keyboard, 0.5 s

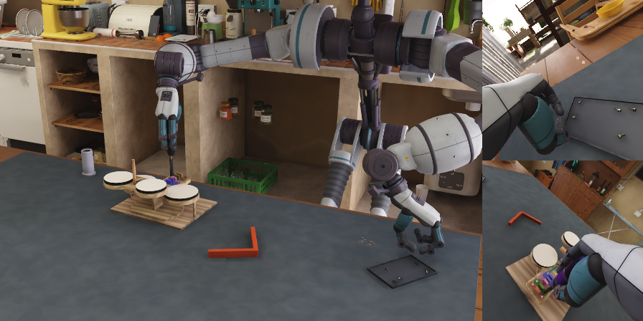R -218 596 1672, 0 100 1, -11 1 -99, 25, tips 22 36 153, 34 81 154, 9 82 154. L 465 760 1282, 1 100 -4, -93 3 36, 0, tips 24 -45 133, 27 -72 136, 9 -54 93. Base. Camera 1547, 0 37 93, 100 0 0

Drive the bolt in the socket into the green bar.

R> a1 s2 x15
